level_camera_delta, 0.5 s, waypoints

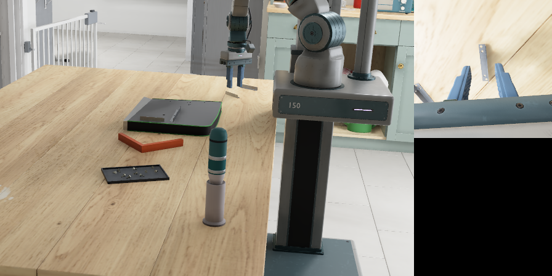R 123 536 2429, 0 100 0, -81 0 -58, 35. Base. Camera 581, 1 29 96, 100 -4 0

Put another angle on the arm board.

R491527500500499500477 B500500500
